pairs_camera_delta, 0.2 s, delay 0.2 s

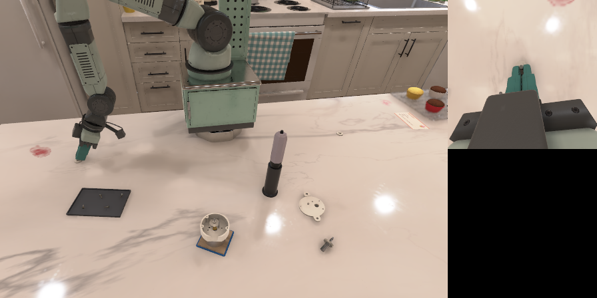R -482 20 864, -52 74 42, -37 -64 68, 6. Camera 596, 2 -77 -63

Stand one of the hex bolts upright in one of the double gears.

position x=+0 y=+2 z=+2 rotation rx=+0.0 ry=+0.1 rz=+0.0 grip=-6
